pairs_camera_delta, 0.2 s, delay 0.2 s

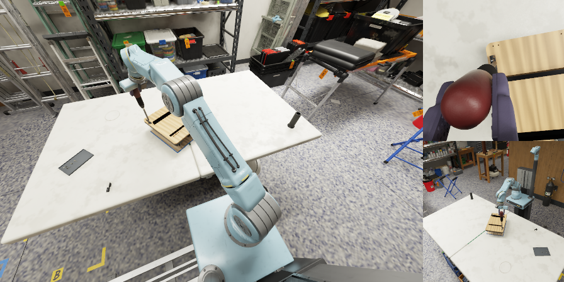R -375 -262 725, -38 32 87, 62 -61 49, 34. Base. Camera 709, 0 -62 -78

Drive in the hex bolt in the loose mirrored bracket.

position x=+0 y=-6 z=-8 rotation rx=+0.0 ry=+0.0 rz=+0.1 grip=-8 | base forward=+0 left=+0 turn_left=+0.0
